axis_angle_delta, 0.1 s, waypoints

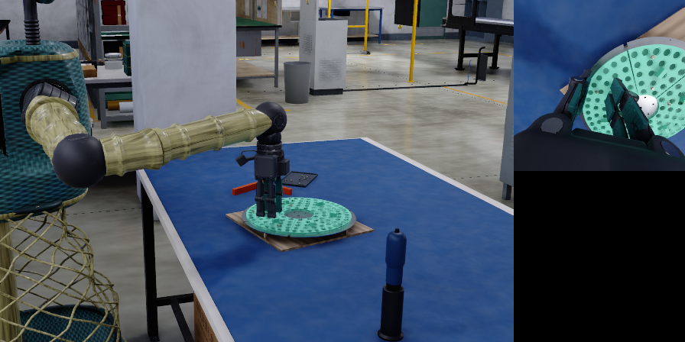R 567 -640 82, 1 0 -100, 65 76 0, 34. Base. Camera -30 -2162 646, 33 90 -27, 94 -35 0

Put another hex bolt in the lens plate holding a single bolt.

position: 0.1 0.2 0.3; rotation: 0.05 0.01 1.00 1.5
base: 0.0 0.0 -0.1
